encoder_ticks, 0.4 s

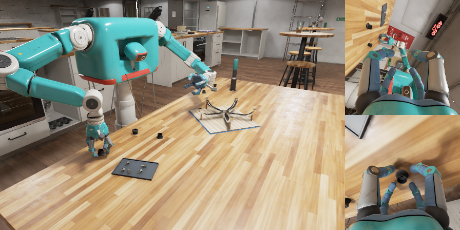R joints 10 79 -44 125 -121 69 31, 267 -401 20, 0 0 -100, -96 -29 1, 46, tips 0 -29 123, 30 0 123, 0 30 123, -30 0 123. L joints 28 47 -46 98 -32 46 -30, 403 89 190, 0 -100 0, 93 0 37, 50, tips 0 32 123, 31 0 123, 0 -31 123, -31 0 123. Torso joints 468. Base. Camera 926 -860 512, -51 76 -41, 83 56 0
2161,2944,1552,3468,677,2837,2406,46,0,-29,123,30,0,123,0,30,123,-30,0,123,2370,2582,1526,3160,1681,2575,1707,50,0,32,123,31,0,123,0,-31,123,-31,0,123,468,0,0,2048

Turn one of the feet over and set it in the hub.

2161,2944,1552,3468,676,2837,2406,33,0,-22,123,24,0,123,0,24,123,-24,0,123,2370,2582,1526,3160,1681,2575,1707,50,0,31,123,32,0,123,0,-32,123,-32,0,123,468,0,0,2048
